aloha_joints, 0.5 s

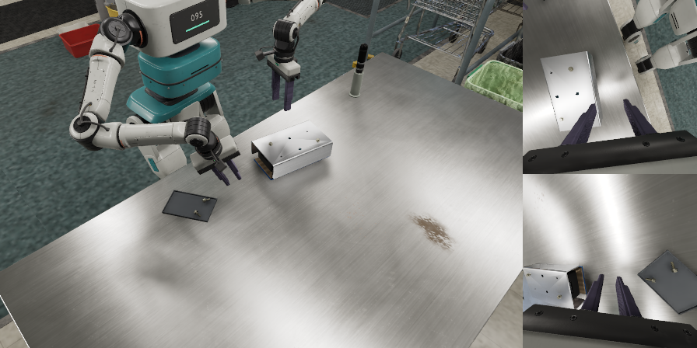R joints 49 50 -50 97 -97 83 -114, 480 -206 843, 4 39 -92, -49 -79 -36, 29. L joints 94 38 -95 114 92 -86 -33, 400 131 913, 1 0 -100, -95 32 -1, 64. Torso joints 347. Base. Camera 1125 -831 1745, -46 54 -70, 76 65 1
[1.644, 0.667, -1.654, 1.992, 1.606, -1.508, -0.574, 0.50, 0.858, 0.870, -0.874, 1.691, -1.691, 1.451, -1.983, 0.22, 0.347, 0.000, 0.000, 0.000]

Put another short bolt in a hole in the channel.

[1.644, 0.667, -1.654, 1.992, 1.606, -1.509, -0.574, 0.50, 0.903, 1.013, -0.988, 1.771, -1.854, 1.590, -2.401, 0.19, 0.347, 0.000, 0.000, 0.000]
